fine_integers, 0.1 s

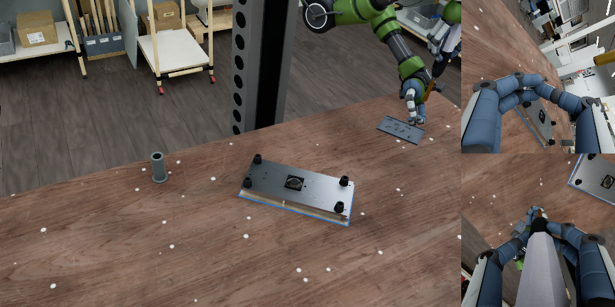R 644 -64 1182, 0 0 -100, -48 -87 0, 19, tips 0 -17 145, 12 20 146, -12 19 146. L 637 -71 970, 63 -75 -21, -30 -48 83, 0, tips 0 4 129, 12 -4 131, -12 -3 131. Base. Camera 1071 -1044 1683, -59 44 -68, 59 81 2
64402,-6417,118249,30403,-7858,-62,1895,0,-1652,14472,1152,2030,14588,-1151,1877,14570,63698,-7129,97040,18721,1221,8915,0,0,370,12870,1152,-369,13082,-1151,-349,13073,0,0,0

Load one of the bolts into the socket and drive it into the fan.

64384,-6419,118370,30397,-7856,-58,443,0,1139,13050,1151,-332,13572,-1151,-573,13403,63699,-7114,97047,18727,1230,8921,0,0,254,12823,1152,-205,12974,-1152,-105,12955,0,18,3
